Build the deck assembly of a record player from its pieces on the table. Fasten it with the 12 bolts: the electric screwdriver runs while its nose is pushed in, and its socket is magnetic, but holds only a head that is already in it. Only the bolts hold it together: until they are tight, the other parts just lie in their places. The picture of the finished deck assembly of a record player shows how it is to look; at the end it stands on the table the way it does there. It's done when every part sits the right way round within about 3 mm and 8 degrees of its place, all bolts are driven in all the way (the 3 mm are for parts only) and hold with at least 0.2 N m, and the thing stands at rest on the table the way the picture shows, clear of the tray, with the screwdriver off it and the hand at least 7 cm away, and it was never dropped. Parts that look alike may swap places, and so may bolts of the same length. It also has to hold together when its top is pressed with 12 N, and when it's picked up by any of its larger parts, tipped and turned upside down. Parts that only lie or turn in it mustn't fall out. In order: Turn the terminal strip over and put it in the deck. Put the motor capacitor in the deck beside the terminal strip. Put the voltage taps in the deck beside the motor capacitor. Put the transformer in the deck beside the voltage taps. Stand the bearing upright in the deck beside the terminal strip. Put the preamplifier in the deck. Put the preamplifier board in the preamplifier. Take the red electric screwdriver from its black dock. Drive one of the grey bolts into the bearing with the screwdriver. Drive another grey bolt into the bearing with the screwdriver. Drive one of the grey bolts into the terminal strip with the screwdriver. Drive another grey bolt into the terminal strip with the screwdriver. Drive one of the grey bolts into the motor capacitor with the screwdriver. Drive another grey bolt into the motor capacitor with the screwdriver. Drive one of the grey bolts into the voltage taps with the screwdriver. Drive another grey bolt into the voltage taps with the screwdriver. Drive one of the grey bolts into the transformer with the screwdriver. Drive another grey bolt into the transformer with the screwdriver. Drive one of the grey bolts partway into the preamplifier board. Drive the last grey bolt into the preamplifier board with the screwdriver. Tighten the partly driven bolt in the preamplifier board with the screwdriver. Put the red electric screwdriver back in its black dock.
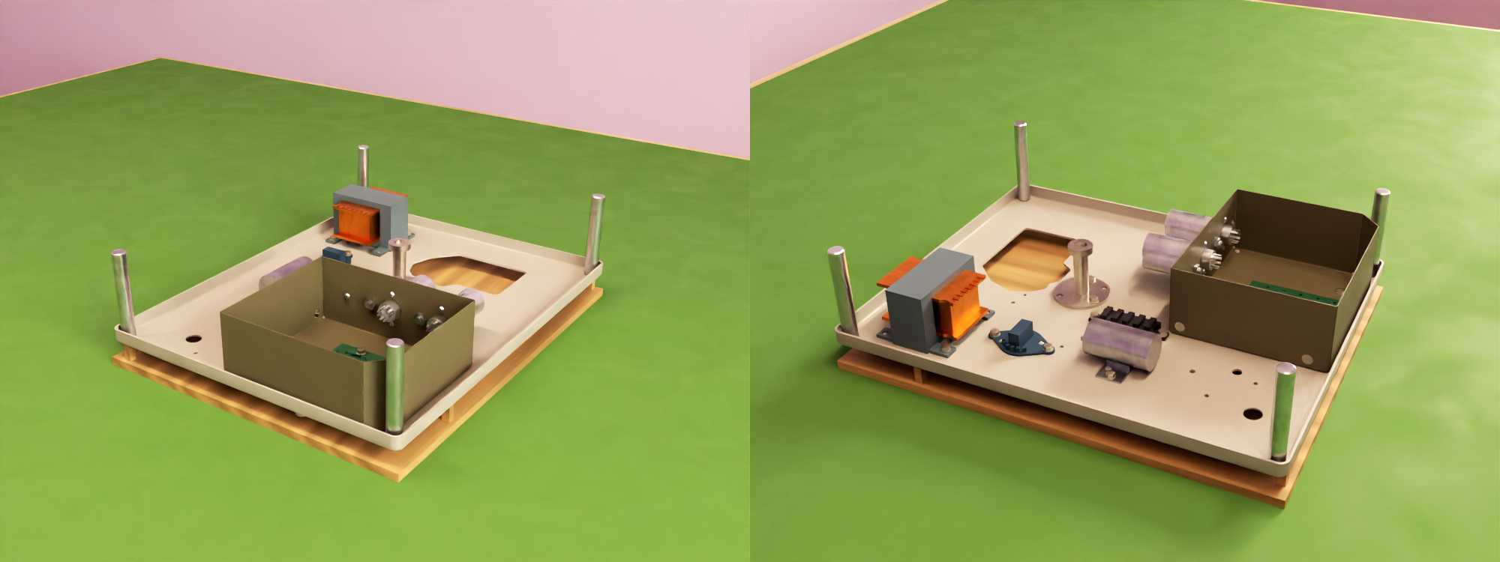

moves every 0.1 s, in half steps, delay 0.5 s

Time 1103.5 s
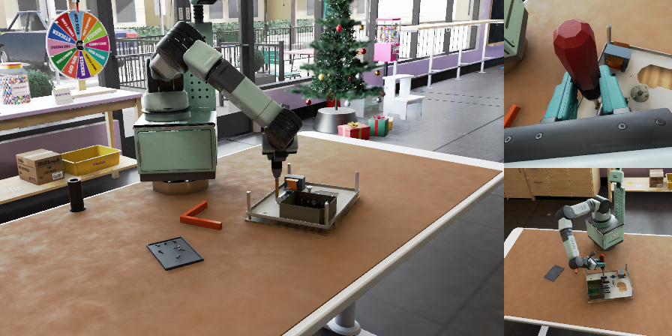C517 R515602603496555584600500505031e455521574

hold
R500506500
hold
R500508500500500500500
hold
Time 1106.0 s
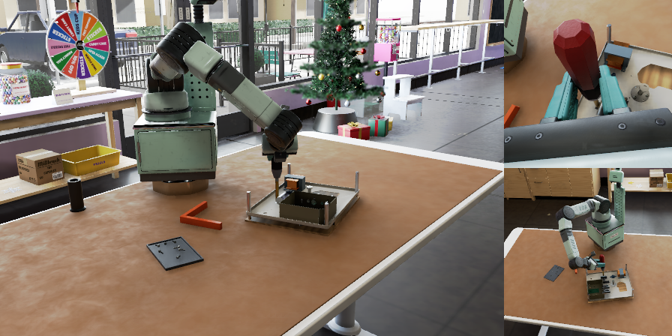C517 R515602603496555584600500505031e455522574

hold
hold
hold
hold
hold
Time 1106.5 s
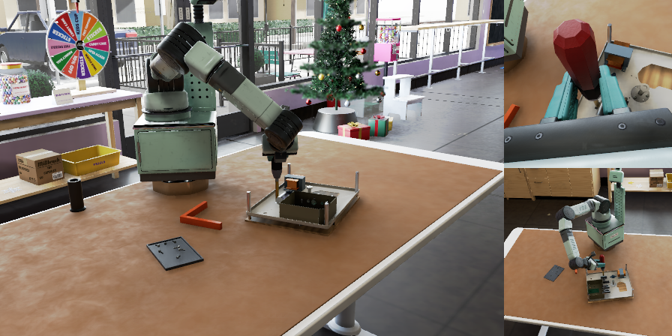C517 R515602603495555583600500506031e455522574

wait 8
R500498500
R500488500
R500470500
R500450500
R500442500
R500450500
R502466501
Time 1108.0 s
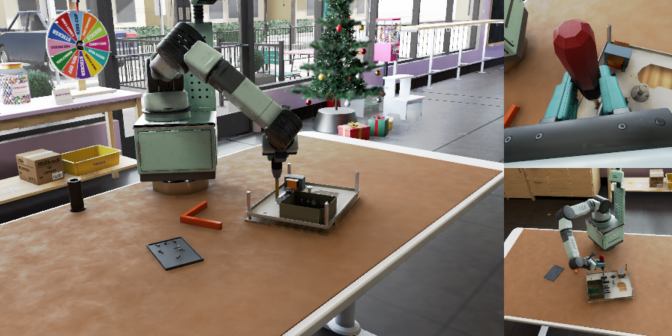C517 R515602603496555584600500505031e455522574

R501484498
hold
hold
hold
hold
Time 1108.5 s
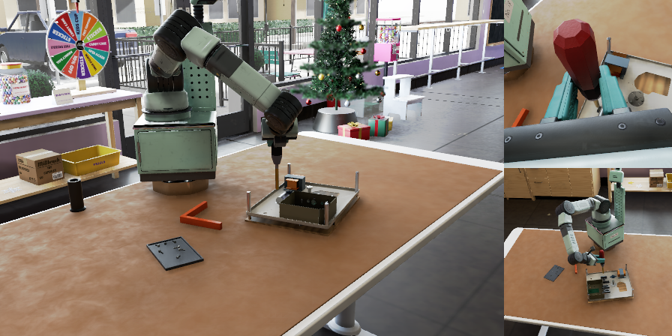C517 R515590603496555583600500505031e453514576

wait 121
R500496500
R496486499498506501500
R489474495493512502500e469466506
R473468478489522503500
R456470463486530505500
R444476447486534505500
R438482439489534503500
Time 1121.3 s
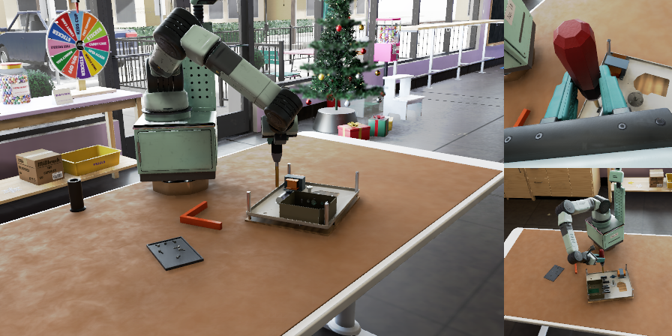C517 R515590603496555583600500505031e453513577

R433486434491536502500
R431490433494536500500
R430494429494536500500
R432496425496534499500e428490511
R430498423496534499500
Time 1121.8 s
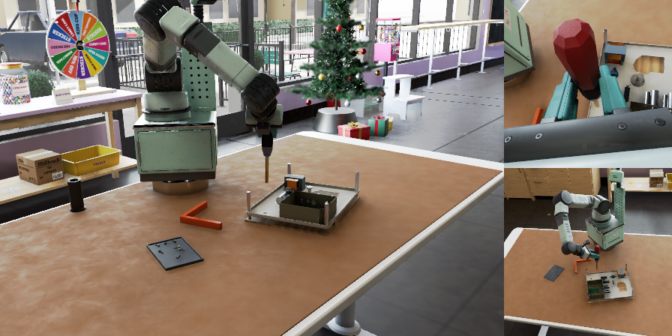C517 R507583596511563577599502484031e439500580

R429502420499534498500
R429504420501534496500
R429506420504534495500
R430508423504532495500
R430510423504532493500
